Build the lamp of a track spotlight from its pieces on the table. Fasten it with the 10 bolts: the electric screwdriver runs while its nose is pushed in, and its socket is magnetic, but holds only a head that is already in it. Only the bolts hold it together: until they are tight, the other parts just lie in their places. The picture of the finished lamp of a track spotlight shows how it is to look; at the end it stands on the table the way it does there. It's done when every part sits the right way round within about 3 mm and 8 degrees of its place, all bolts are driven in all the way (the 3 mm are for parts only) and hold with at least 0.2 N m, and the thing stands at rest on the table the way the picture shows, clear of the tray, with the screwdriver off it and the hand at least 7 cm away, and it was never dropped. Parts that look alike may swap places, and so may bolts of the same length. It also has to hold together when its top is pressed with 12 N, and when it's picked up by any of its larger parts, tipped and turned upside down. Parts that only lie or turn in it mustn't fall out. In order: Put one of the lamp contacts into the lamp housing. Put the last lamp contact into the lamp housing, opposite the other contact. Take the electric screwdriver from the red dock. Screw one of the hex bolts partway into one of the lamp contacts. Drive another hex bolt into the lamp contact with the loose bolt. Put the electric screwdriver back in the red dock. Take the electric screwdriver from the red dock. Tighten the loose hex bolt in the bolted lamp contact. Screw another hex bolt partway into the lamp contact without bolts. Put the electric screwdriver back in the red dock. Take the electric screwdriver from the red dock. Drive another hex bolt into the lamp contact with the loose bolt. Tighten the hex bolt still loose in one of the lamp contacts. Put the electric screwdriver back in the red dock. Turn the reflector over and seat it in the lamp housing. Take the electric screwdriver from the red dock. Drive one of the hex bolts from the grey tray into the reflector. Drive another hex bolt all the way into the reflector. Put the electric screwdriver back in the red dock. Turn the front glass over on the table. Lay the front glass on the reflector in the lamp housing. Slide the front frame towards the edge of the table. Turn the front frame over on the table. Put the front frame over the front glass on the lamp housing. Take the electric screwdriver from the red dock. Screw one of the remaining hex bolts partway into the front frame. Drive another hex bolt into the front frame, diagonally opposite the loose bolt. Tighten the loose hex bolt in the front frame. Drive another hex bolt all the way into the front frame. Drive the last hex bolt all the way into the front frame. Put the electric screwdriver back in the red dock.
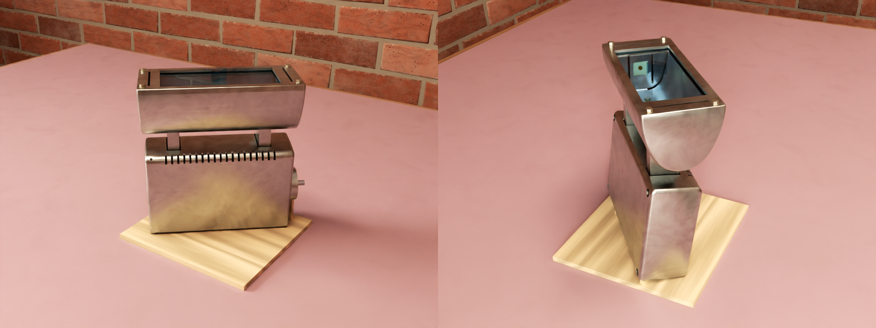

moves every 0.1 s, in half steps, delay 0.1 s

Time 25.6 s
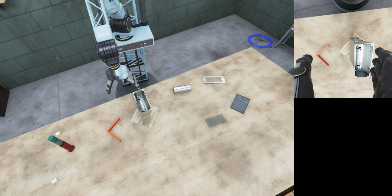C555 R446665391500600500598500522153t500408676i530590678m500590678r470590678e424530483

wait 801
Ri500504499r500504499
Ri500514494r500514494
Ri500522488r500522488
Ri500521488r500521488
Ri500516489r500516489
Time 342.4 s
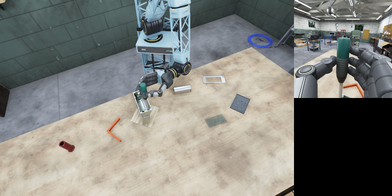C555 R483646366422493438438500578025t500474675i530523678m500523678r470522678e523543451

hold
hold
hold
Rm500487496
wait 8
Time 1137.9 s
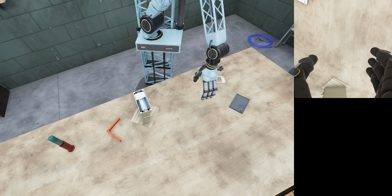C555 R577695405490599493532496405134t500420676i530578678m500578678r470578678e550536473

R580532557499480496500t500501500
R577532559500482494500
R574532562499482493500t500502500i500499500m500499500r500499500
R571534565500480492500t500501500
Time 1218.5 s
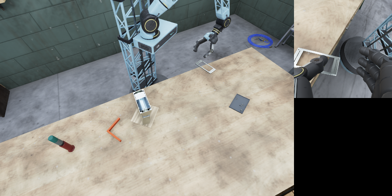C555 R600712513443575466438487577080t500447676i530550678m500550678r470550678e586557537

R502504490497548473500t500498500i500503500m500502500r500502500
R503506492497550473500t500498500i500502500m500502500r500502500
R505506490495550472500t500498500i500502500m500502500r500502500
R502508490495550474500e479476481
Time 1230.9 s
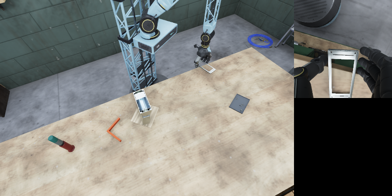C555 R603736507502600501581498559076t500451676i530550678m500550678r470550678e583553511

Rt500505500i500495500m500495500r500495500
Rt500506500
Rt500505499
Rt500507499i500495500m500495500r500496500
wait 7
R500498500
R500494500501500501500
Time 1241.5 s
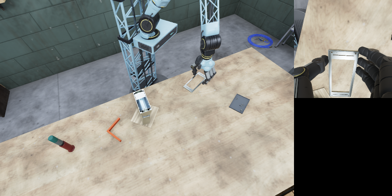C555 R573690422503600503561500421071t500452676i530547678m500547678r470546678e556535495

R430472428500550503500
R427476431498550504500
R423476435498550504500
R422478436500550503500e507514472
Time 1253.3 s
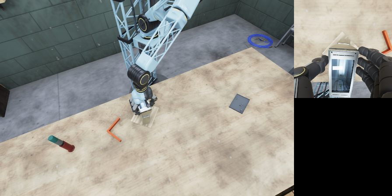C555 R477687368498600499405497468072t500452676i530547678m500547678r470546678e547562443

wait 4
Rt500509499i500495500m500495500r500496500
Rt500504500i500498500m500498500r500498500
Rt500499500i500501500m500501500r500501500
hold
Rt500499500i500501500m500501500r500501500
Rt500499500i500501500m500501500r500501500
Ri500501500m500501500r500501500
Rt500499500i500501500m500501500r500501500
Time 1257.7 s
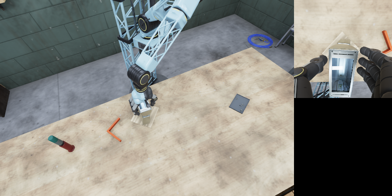C555 R477687368498600499405497468086t500445676i530554678m500554678r470554678e547562443

hold
hold
Ri500501500
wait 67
R500498500
R500492500
R500484500
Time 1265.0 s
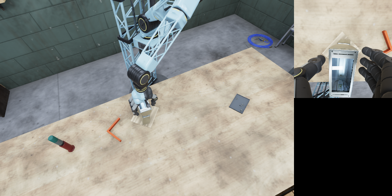C555 R477687368498600499405497468091t500442676i530556678m500556678r470556678e547562443

R500474500
R494466497500500497500
R485456492500500494500e481484504
R472450485497500491500t500501500
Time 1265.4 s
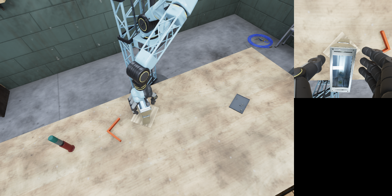C555 R476680367499600499405498468091t500441676i530556678m500556678r470556678e545558444

R461444479496498487500t500504500i500498500m500498500r500498500
R446444477494498481500t500508500i500496500m500496500r500496500
R432450471492500477500t500514499i500492500m500492500r500492500e416484472
R425458466490500474500t500514499i500492500m500492500r500492500e421504459
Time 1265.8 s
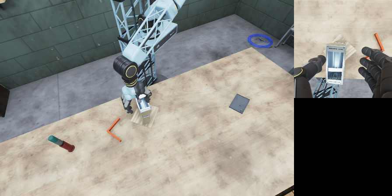C555 R466669362510599495406507467085t500446676i530554678m500554678r470554678e531553441

R422468466487500474500t500498500i500499500m500499500r500499500e430524448
R420474470484500474500t500496500i500499500m500500499r500499500e430530448
R419478472481500474500t500493501i500502500m500502500r500502500e421528453
R413482474480502475500t500497500
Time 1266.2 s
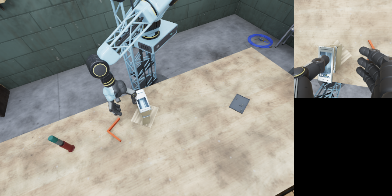C555 R450661355528595486409521465077t500450676i530550678m500550678r470550678e515559431

R409488476475504476500t500499500i500499500m500499500r500499500e401516467
R407492477473504476500i500499500m500499500r500499500
R406500478470506479500t500502500i500497500m500497500r500497500e395520478
R397506481465508480500t500504500i500498500m500498500r500498500
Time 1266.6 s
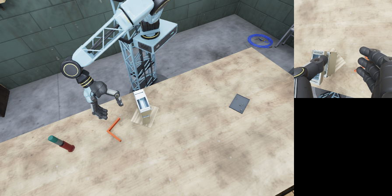C555 R431659349543585469413530462078t500448676i530549678m500549678r470550678e493562425

R396512482464510482500t500509499i500496500m500496500r500496500
R396518485461514484500t500516498i500492499m500492499r500492499e393526493
R397524489461516487500t500515498i500491499m500491499r500491499
R400530492461518490500t500497500i500499500m500499500r500499500
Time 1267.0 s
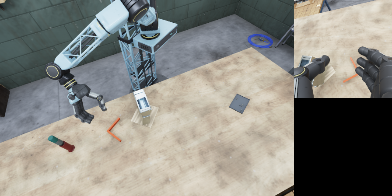C555 R409661345549568445414531460062t500459675i530544678m500544678r470544678e470568423

R400534495459520494500t500493501i500502500m500502500r500501500e411538498
R401540497459522497500m500503501
R404544499460524499500t500497500i500501500m500500501
R404548505462526500500t500499500i500499500e425550499
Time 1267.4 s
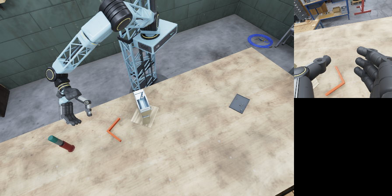C555 R387668343543547422410523464066t500455675i530544678m500544678r470543678e451577423

R406552508463528504500m500499500
R412556508464530506500
R413558510466532507500
R416560510470532509500t500500501e448568497
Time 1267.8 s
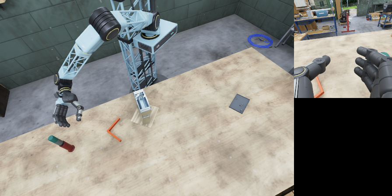C555 R366678344525524406403512478065t500455675i530543678m500543678r470543678e436589424

R425560504473530509500
R435558495476528509500t500504500i500498500m500498500r500498500
R444554490481524506500t500508499i500496500m500496500r500496500
R458546482486520505500t500512498i500494500m500493499r500494500
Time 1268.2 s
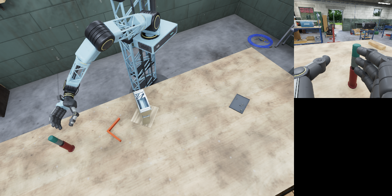C555 R350689344505507400400503496063t500456676i530542678m500542678r470542678e426604424

R471538478490516504500t500509499r500495500
R484528474494510503500t500497500i500501500m500501500r500500501e481524506
R494518476t500494501i500502500m500502500r500501500e478508512
R498510483i500502500m500503501
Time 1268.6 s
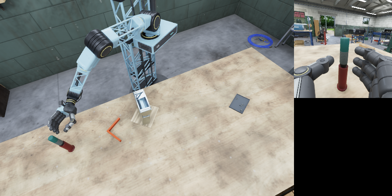C555 R344696339496500400400500504052t500463675i530538678m500538678r470539678e421610425

R503506486
hold
hold
R500498500
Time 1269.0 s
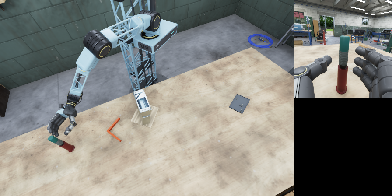C555 R344697337495500400400500505058t500459676i530539678m500540678r470539678e421611425

hold
hold
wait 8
R500500494
R499500484
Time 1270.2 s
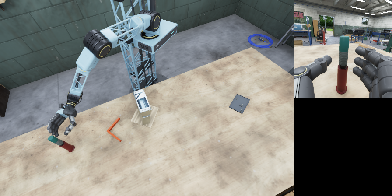C555 R344697337495500400400500505058t500459676i530539678m500540678r470539678e421611425

R498502474t500503500i500499500m500498500r500499500
R497500467t500507499i500497500m500496499r500496500
R497500465t500514497i500493499m500493498r500493499
R498500463501502499500t500515497i500492499m500491499r500492499
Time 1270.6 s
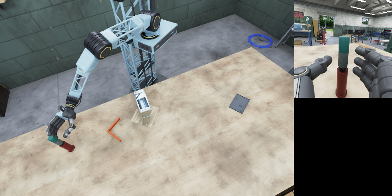C555 R343697332496500400400500504055t500461676i530539678m500539678r470538678e421613424

R498502469t500517496i500490499m500490499r500490499
R499500476t500495502i500500501m500500501r500500501
R499500487i500502501
R500500494t500487503
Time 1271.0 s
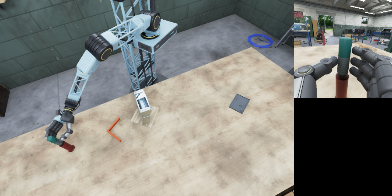C555 R343698324495501400400501505035t500473674i530531677m500530677r470530677e422615423

Rt500494501
hold
hold
hold
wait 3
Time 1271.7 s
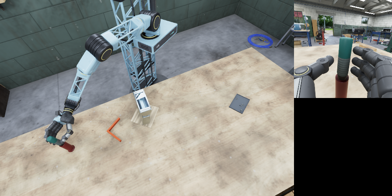C555 R343698324495501400400501505046t500464675i530533678m500533678r470533678e422615423

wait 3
Rr500499500
Rt500503500i500497500m500497500r500496500
Rt500507500i500493500m500493500r500493500
Rt500510500i500490500m500490500r500490500
Rt500511500i500488500m500489500r500489500
Rt500510500i500494500m500490500r500495500
Rt500499500i500499500m500501500r500499500
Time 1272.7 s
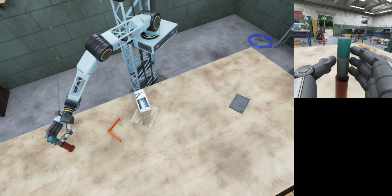C555 R342698324495501400400501505029t500472676i530524678m500524678r470524679e422615423

Rt500509497i500496498m500497498r500495498
Rt500518492i500491496m500492496r500489496
Rt500525490i500487496m500487496r500486495
Ri500488496
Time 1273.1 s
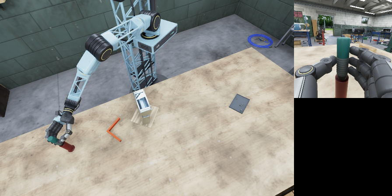C555 R342698324495501400400501505027t500473676i530523678m500524678r470524678e422615423

Rr500486495
Ri500487496
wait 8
R500498500
R500494500
R501486501
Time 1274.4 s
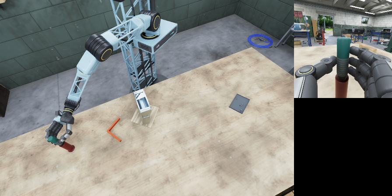C555 R342698324495501400400501505026t500474675i530523678m500523678r470523678e422615423

R501474501
R500462500
R500450500
R500434500e515456502
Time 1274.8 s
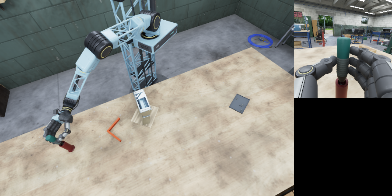C555 R343690324495501400400501505026t500474675i530523678m500523678r470523678e423609424

R501422501
R500418500
R497420500
R499428501500498500500
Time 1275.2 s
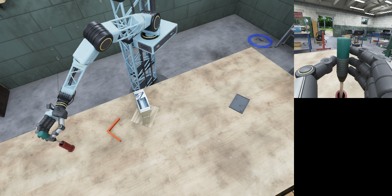C555 R342674324495501400400501506026t500474675i530523678m500523678r470523678e427597426

R503440500
R501452501
R500468500e511482500
R500482500
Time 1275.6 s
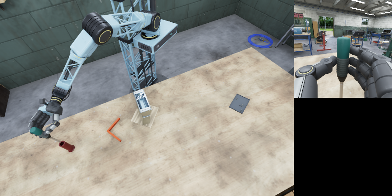C555 R342663324495501400400501505026t500474675i530523678m500523678r470523678e429590427

hold
hold
R500498503
hold
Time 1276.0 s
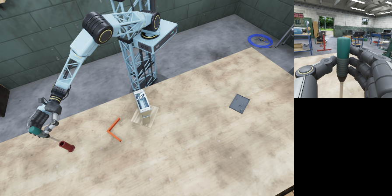C555 R343663324495501400400501505026t500474675i530523678m500523677r470523678e429590427

hold
hold
hold
hold
hold
hold
hold
hold
hold
hold
hold
hold
Rm500488496
hold
hold
Ri500488496
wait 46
Rr500487496
hold
hold
hold
hold
hold
hold
hold
hold
hold
hold
hold
hold
hold
hold
hold
hold
hold
hold
hold
hold
R506498500
R514498500500498503500
R527498500501494504500
R538498500500492506500
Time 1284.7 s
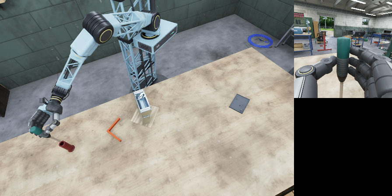C555 R346663324497501400400499503026t500474675i530523678m500523677r470523678e431589427

R555500501501488507500
R571504500501486510500
R582502497501482513500
R592506499502480514500
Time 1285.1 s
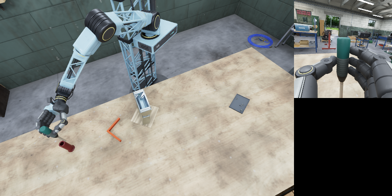C555 R360664324507502400401492493026t500474675i530523678m500523677r470523678e436586425

R599506501502478514500e544486486
R603504502502478514500
R603506502504476516500
R602506504504476516500
